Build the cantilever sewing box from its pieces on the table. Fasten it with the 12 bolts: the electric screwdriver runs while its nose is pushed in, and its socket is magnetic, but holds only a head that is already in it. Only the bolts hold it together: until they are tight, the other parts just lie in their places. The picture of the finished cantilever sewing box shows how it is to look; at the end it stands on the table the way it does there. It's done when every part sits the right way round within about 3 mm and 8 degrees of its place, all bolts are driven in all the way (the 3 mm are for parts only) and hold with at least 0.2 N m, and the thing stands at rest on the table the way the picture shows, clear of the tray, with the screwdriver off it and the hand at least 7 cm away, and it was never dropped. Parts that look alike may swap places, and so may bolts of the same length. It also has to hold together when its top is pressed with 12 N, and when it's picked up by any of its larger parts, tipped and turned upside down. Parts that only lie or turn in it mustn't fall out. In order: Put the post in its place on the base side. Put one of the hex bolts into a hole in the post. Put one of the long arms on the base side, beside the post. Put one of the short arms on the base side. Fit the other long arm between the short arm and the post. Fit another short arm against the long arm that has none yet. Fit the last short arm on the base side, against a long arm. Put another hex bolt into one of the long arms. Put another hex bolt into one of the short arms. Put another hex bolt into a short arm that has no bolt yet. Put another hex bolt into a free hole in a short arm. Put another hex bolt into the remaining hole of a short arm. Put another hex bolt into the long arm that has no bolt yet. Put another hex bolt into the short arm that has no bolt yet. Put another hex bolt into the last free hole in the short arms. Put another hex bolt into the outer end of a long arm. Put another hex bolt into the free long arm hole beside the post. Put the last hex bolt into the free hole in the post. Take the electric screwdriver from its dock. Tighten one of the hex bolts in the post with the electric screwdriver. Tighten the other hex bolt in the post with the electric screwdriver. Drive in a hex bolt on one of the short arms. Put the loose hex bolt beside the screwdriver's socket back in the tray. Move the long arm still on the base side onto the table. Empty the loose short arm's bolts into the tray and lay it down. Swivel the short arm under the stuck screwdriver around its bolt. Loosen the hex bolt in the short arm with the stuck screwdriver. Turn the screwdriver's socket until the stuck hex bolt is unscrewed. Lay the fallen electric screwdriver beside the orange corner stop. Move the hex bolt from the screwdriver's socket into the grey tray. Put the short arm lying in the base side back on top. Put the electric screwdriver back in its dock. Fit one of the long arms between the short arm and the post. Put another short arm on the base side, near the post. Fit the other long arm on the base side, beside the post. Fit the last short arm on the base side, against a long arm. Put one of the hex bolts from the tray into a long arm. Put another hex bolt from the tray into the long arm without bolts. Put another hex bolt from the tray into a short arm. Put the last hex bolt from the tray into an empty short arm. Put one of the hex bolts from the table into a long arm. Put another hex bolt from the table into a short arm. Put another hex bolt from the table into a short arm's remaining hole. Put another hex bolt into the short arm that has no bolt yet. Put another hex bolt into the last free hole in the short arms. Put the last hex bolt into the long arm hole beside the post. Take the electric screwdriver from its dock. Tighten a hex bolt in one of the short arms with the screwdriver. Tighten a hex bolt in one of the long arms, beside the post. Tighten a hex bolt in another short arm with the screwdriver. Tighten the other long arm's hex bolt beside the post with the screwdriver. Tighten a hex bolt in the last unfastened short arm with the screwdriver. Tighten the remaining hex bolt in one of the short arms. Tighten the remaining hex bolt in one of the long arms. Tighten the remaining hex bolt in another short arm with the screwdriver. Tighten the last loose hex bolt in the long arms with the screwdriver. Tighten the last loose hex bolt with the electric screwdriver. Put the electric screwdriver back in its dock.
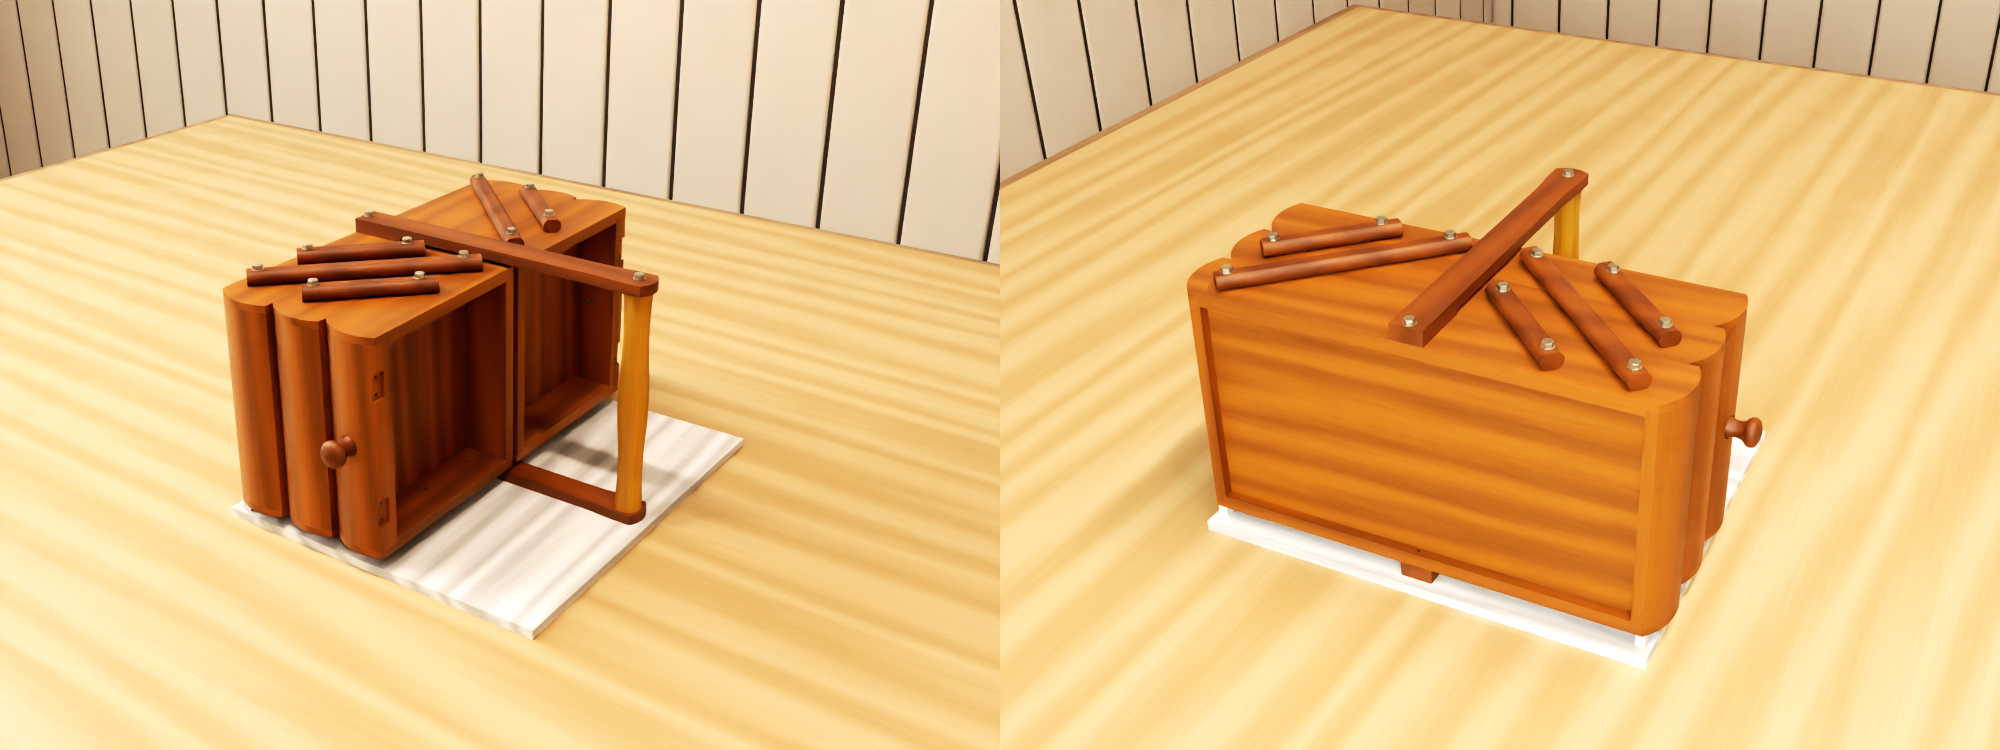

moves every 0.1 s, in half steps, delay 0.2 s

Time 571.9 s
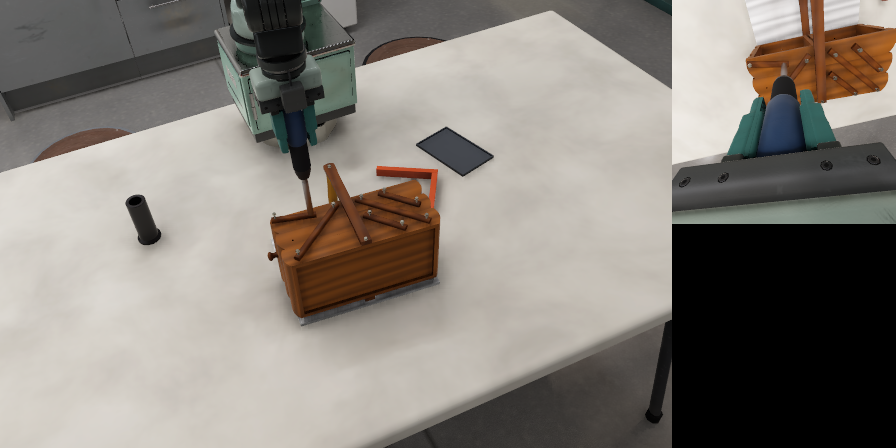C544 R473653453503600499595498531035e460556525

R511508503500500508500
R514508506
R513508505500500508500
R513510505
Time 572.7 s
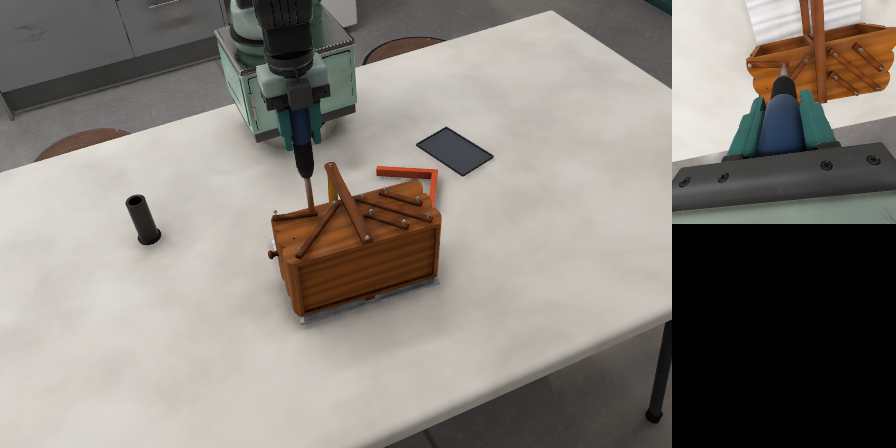C544 R474652453500600497595501530035e461555526

hold
hold
hold
hold
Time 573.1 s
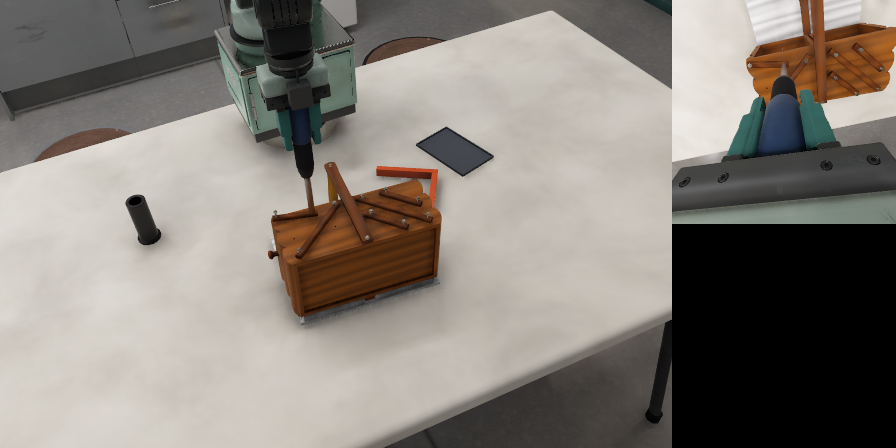C544 R475652453500600497595501530035e461555526

hold
hold
hold
hold
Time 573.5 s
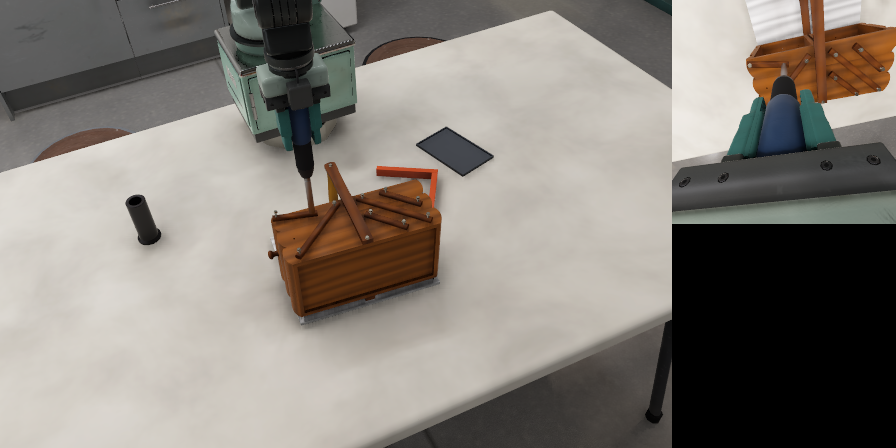C544 R475652453500600497595501530035e461555526

hold
hold
hold
hold
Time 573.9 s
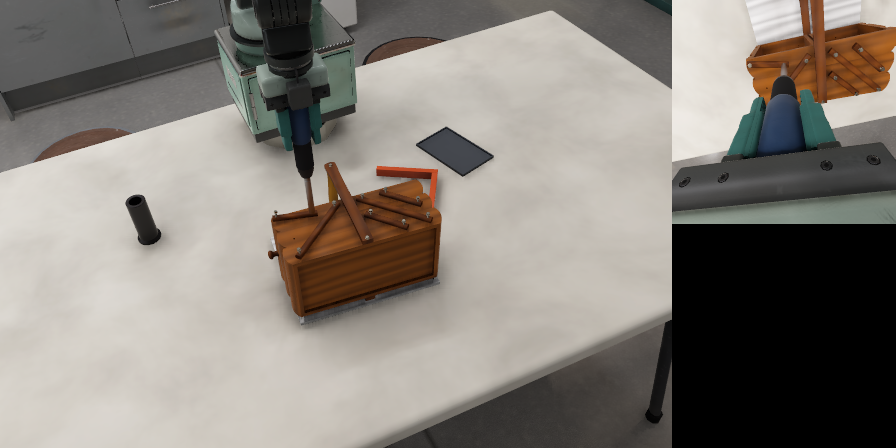C544 R475652453500600497595501530035e461555526

hold
hold
hold
hold
